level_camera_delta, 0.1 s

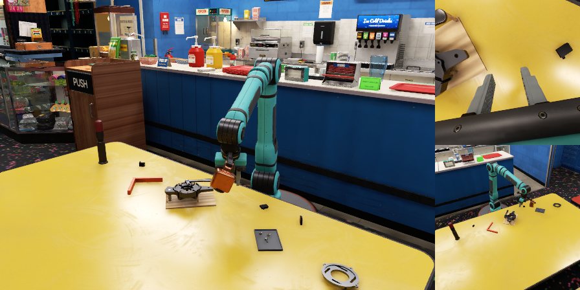R 51 553 1182, 3 96 27, 99 0 -11, 41. Base. Camera 1424, 0 33 95, 100 0 0

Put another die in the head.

R570525491512477500500 B500500500
